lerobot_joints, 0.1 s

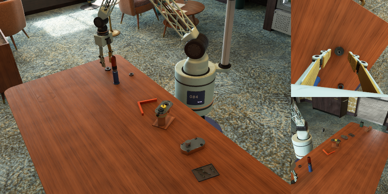R joints 108 36 112 1 32 16, -185 -674 72, 0 0 -100, -83 56 0, 74. Torso joints 21. Base. Camera 1876 -179 1161, -82 -8 -57, -6 100 -6
{"j1.pos": 107.8, "j2.pos": 36.4, "j3.pos": 111.6, "j4.pos": 0.6, "j5.pos": 32.1, "j6.pos": 16.1, "grip.pos": 42, "t1.pos": 21.1, "forward.pos": 0.0, "left.pos": 0.0, "turn_left.pos": 0.0}

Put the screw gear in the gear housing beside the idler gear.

{"j1.pos": 107.8, "j2.pos": 36.7, "j3.pos": 111.7, "j4.pos": 0.6, "j5.pos": 31.7, "j6.pos": 14.0, "grip.pos": 39, "t1.pos": 21.1, "forward.pos": 0.0, "left.pos": 0.0, "turn_left.pos": 0.0}
